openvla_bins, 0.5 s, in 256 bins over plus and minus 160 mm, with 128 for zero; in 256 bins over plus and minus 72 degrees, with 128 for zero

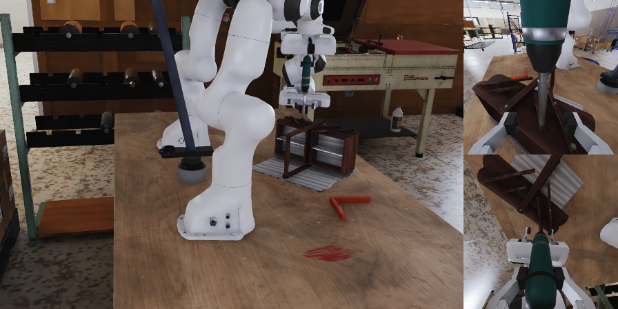R 280 -340 1811, -2 94 34, -100 -3 3, 30. L 282 -190 1888, -13 46 -88, -99 -7 11, 56. Camera 674, 3 -94 -34

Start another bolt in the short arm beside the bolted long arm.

128 125 128 128 128 128 1 128 128 128 128 128 128 179
